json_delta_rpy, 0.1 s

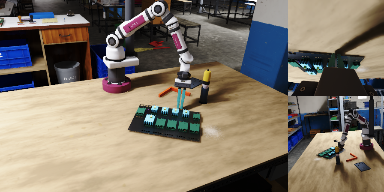R 368 215 21, 40 -30 -87, 60 80 0, 6. Camera 1222 -380 621, -80 37 -47, 41 91 2

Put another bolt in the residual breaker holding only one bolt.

{"arm": {"position": {"x": 3.3, "y": -2.5, "z": 10.5}, "rotation": {"roll": 1.7, "pitch": 0.7, "yaw": -1.1}, "grip": 0.00}}
